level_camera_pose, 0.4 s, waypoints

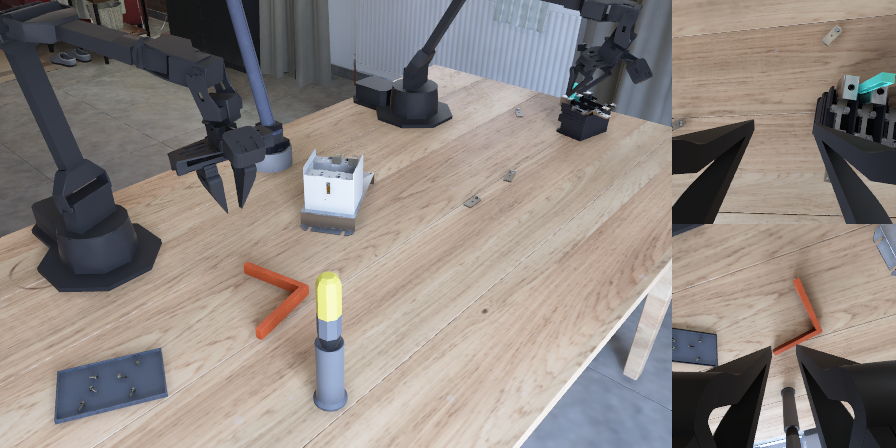R -160 476 800, 9 99 -5, 84 -5 54, 22. L 568 523 1392, -32 92 22, 75 11 65, 53. Camera 664, 0 54 84, 100 1 0
R460619450509599495584495554022 L642631598468592522575511565053

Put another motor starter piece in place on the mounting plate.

L660633615486596523582499557053
